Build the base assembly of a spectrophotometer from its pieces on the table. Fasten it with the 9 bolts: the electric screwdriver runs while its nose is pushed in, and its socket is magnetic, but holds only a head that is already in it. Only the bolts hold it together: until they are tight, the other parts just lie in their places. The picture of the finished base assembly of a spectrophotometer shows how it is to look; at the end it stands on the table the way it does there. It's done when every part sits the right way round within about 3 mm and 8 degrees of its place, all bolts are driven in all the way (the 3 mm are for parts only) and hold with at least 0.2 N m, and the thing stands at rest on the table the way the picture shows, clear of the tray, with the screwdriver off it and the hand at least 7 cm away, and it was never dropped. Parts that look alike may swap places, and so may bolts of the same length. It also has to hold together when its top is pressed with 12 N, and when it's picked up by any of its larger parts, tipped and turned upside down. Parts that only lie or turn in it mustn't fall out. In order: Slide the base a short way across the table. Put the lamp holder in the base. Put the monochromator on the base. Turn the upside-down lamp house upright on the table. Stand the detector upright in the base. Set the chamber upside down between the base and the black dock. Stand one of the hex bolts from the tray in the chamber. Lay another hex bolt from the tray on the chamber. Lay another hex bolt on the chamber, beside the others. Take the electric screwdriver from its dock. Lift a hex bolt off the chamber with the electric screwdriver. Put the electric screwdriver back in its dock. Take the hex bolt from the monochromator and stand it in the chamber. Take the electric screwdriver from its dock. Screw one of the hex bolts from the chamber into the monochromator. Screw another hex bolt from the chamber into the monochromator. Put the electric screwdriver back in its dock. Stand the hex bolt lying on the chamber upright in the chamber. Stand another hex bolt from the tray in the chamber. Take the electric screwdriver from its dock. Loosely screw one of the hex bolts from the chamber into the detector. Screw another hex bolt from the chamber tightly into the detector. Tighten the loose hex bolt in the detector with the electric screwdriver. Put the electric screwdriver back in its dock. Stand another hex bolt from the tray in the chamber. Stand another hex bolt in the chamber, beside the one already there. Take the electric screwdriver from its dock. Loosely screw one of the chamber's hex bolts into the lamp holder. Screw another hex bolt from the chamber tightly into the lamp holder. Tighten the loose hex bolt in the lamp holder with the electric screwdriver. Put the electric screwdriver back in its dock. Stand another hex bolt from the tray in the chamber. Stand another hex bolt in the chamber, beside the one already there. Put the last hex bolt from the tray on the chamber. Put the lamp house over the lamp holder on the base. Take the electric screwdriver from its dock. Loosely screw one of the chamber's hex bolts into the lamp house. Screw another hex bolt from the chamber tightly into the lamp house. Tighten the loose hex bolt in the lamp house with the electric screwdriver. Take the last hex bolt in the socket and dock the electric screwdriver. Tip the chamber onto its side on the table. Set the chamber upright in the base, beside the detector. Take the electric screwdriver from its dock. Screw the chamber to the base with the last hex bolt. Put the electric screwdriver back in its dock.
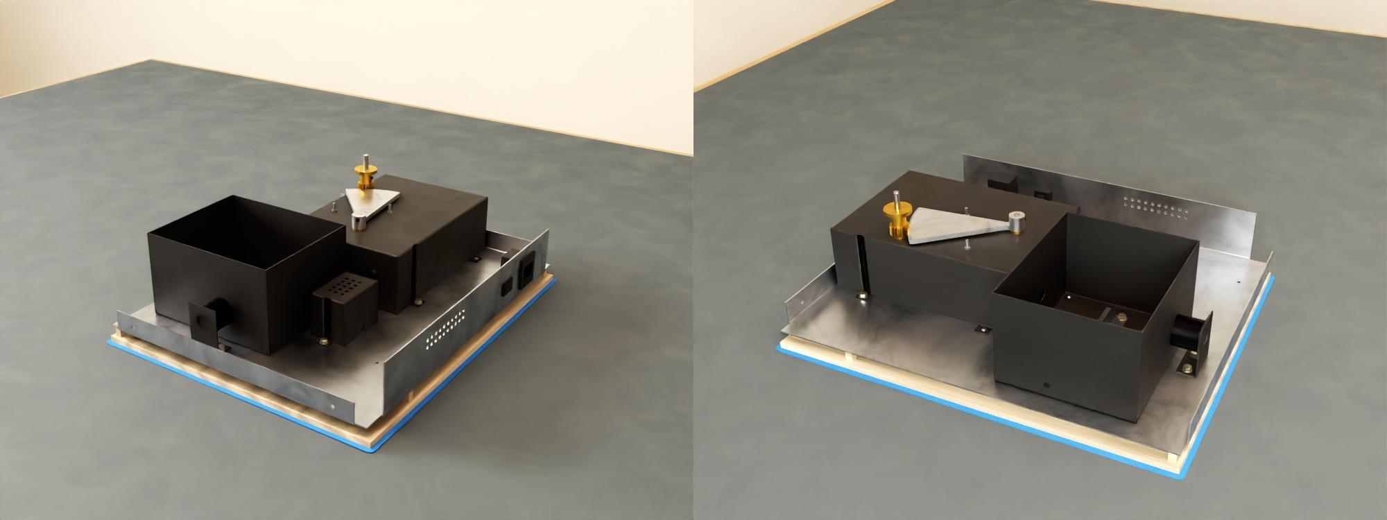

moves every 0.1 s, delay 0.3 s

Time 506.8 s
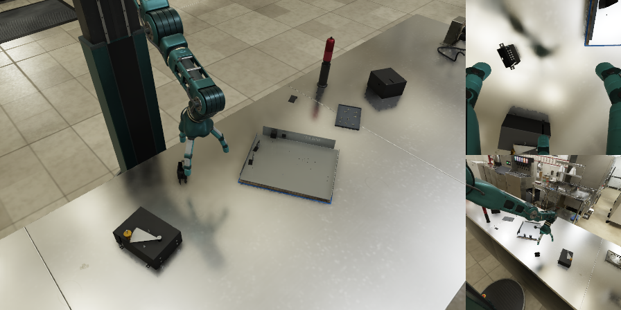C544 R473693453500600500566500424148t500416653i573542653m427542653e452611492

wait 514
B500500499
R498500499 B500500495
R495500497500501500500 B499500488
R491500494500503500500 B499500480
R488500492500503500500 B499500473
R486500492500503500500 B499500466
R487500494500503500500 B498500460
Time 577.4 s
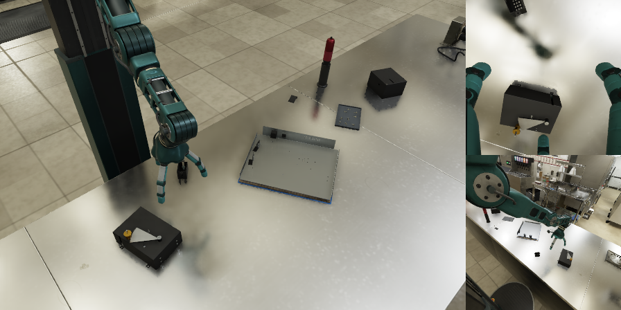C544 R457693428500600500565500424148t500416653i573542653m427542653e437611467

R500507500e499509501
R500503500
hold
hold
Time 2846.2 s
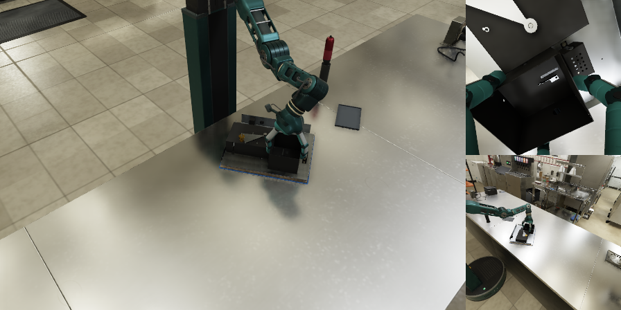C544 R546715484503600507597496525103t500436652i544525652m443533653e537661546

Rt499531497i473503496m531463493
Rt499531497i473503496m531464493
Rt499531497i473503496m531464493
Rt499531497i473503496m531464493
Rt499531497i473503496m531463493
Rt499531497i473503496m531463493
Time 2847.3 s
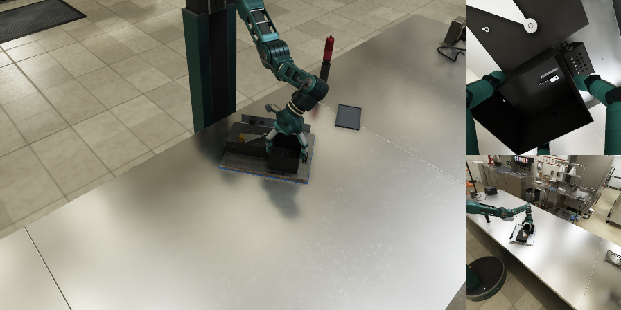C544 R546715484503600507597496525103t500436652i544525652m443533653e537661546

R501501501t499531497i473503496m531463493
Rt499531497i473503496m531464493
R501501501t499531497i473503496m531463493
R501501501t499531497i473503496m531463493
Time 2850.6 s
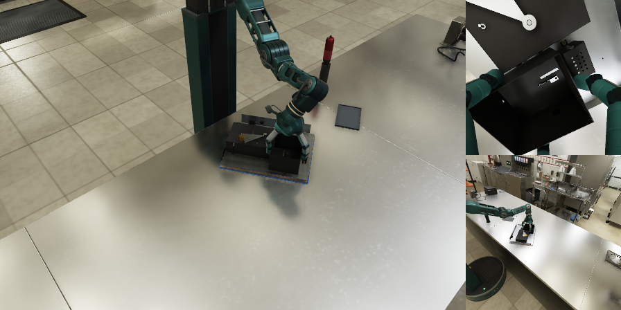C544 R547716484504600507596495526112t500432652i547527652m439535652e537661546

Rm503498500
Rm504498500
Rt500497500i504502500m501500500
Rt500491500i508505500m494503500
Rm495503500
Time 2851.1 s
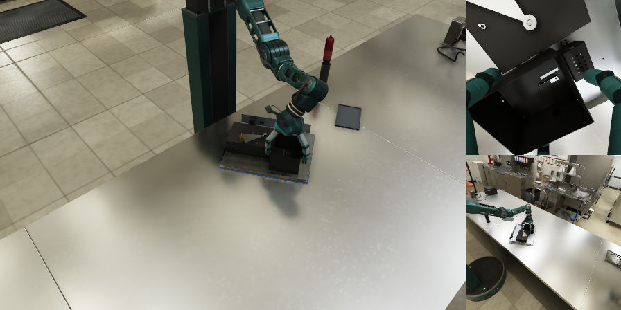C544 R547716484504600507596495526124t500430652i559534652m436537652e537661546

Rt500495500
hold
hold
hold
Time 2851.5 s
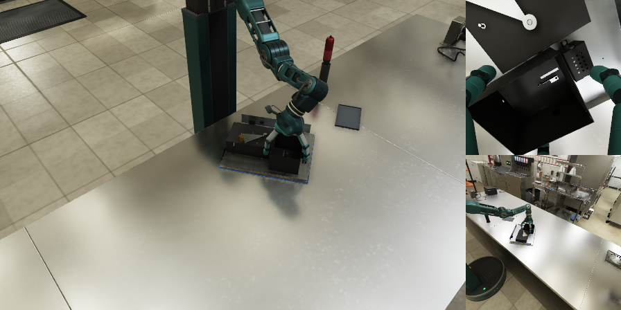C544 R547716484504600507596495526140t500422652i567539652m432539652e537661546

hold
hold
hold
hold
hold
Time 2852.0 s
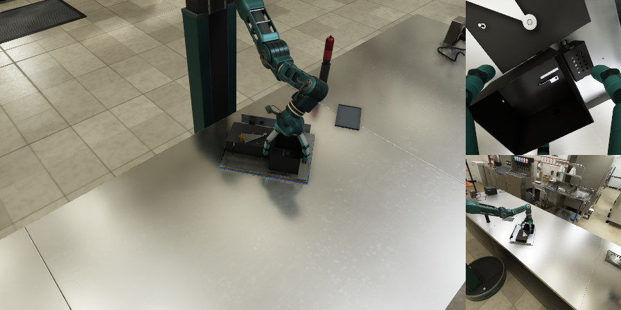C544 R547716484504600507596495526140t500422652i567539652m432539652e537661546

hold
hold
hold
hold
hold
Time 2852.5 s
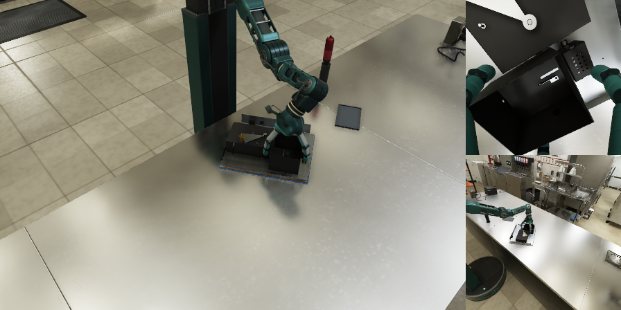C544 R547716484504600507596495526140t500422652i567539652m432539652e537661546

hold
hold
hold
hold
hold
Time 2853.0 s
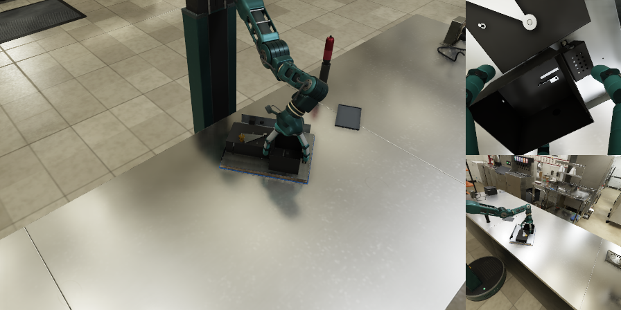C544 R547716484504600507596495526140t500422652i567539652m432539652e537661546

hold
hold
hold
hold
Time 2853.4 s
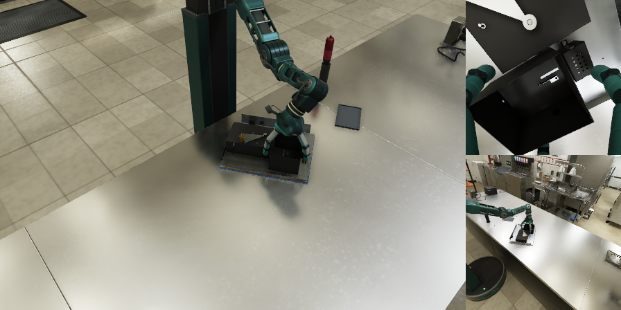C544 R547716484504600507596495526140t500422652i567539652m432539652e537661546

hold
hold
hold
hold
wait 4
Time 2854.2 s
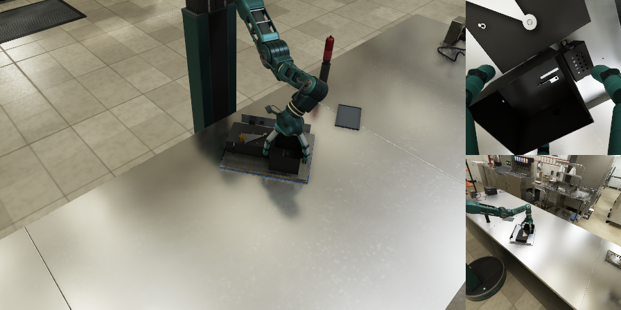C544 R547716484504600507596495526140t500422652i567539652m432539652e537661546

hold
hold
hold
hold
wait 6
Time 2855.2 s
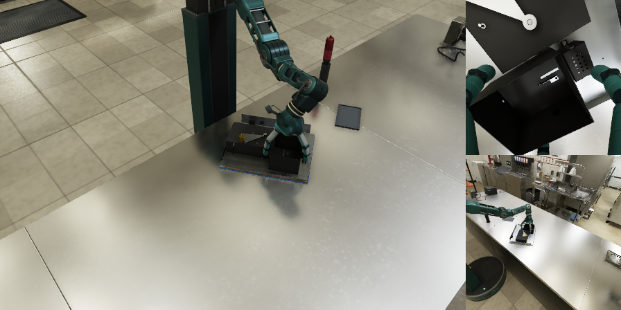C544 R547716484504600507596495526140t500422652i567539652m432539652e537661546

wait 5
R500499500
R500496500
R499492500
R499487500
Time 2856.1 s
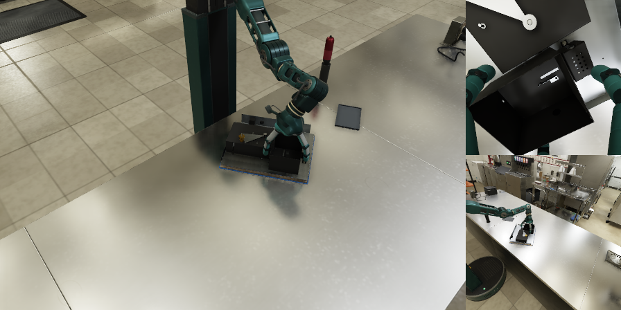C544 R547716484504600507596495526140t500422652i567539652m432539652e537661546

R500483500
R501478500
R501475500
R500477500
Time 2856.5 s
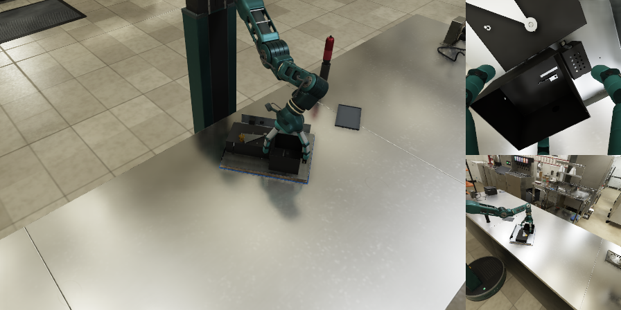C544 R547712484504600506596495526140t500422652i567539652m432539652e537661546

R500483500
R499492500
hold
R500500500
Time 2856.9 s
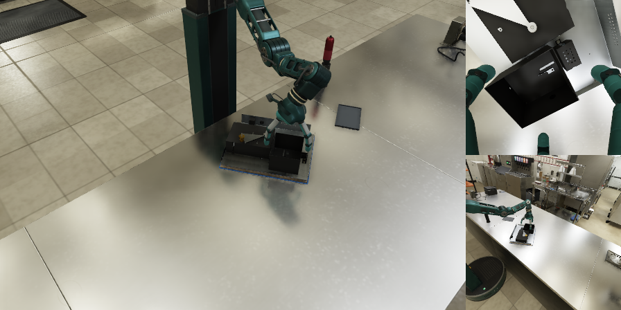C544 R547702484504600506596495526140t500422652i567539652m432539652e538658545

hold
hold
R500499500
R500496500
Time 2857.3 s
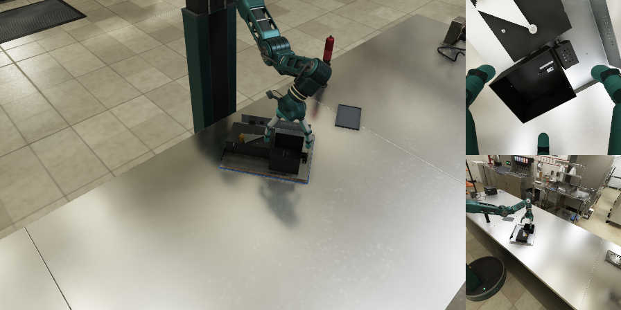C544 R547701484504600507596495526140t500422652i567539652m432539652e538657544

R500491500e500492500
R500486500e500485500
R500482500e500480501
R500479501e500478501
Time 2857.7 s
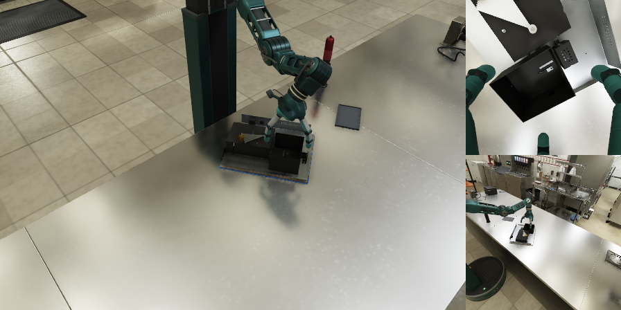C544 R547699484504600507596495526140t500422652i567539652m432539652e538656544

R500475500e500474500
R500471500e500470500
R500467500e500467501
R500465500e499463501
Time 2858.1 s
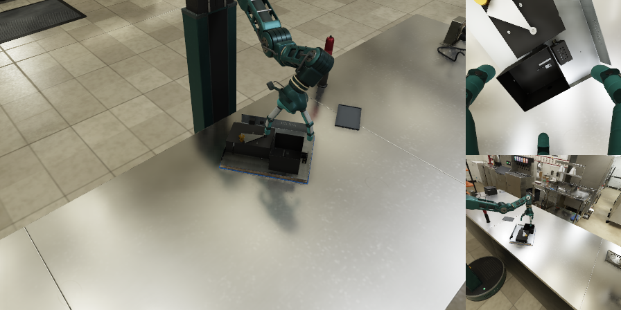C544 R547690484504600507596495526140t500422652i567539652m432539652e538646544

R500464501e499459502
R499463501e498457504
R499463501e498454505
R499464501e497452506
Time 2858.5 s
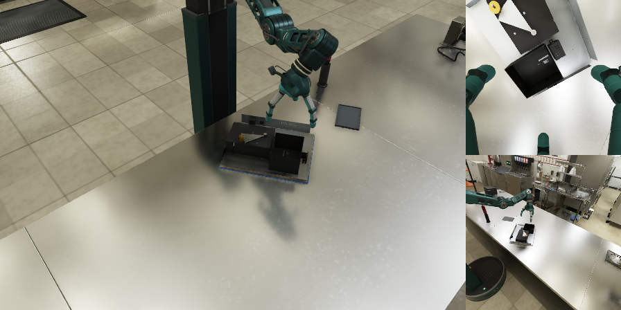C544 R547675484503600507596495526140t500422652i567539652m432539652e538633543

R500465501e497451507
R500466502e497451509
R499469503e496453510
R499472503e495456511
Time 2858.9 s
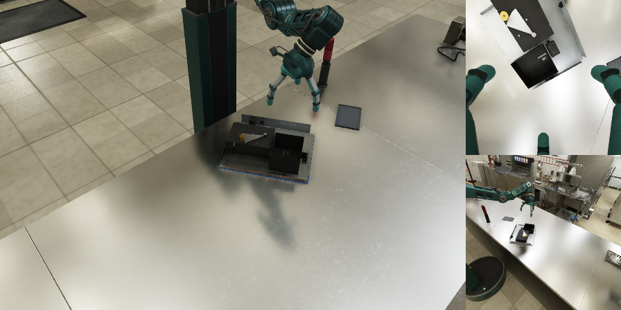C544 R547659483503600508596495526140t500422652i567539652m432539652e539619542

R499476504e495459512
R499480504e495464513
R499484504e495468513
R499490504e495473512
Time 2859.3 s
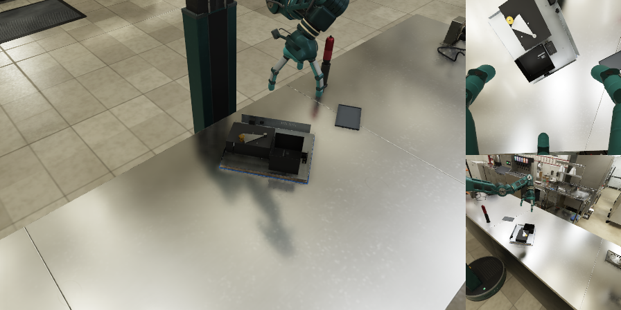C544 R547646483503600509596495526140t500422652i567539652m432539652e539607541

R499495503e495478511
Re496483510
Re497487508
Re498490506
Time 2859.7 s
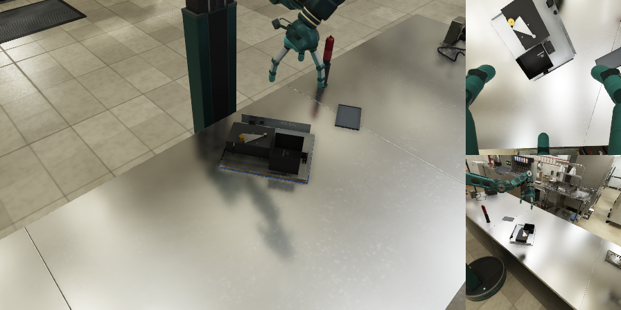C544 R547641484503600508596495526140t500422652i567539652m432539652e539601542

hold
hold
hold
hold
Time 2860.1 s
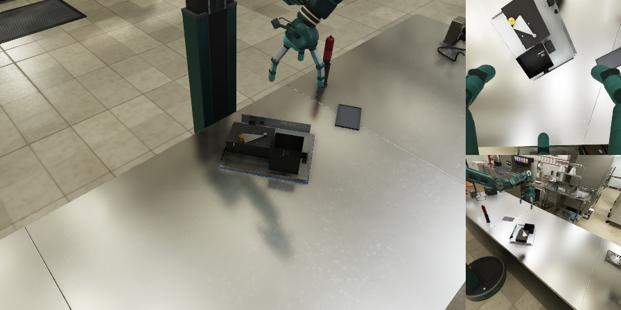C544 R547642484504600507596495526140t500422652i567539652m432539652e538598544

hold
hold
hold
hold
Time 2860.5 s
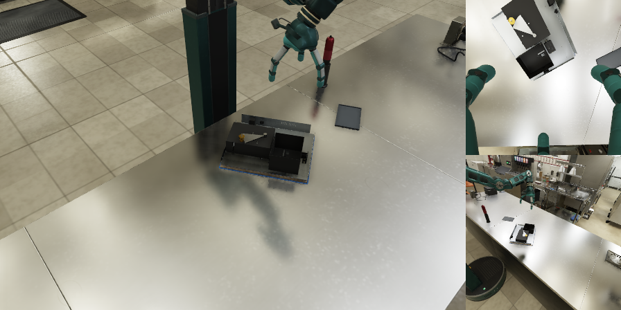C544 R547642484504600507596495526140t500422652i567539652m432539652e538598544

hold
hold
hold
hold
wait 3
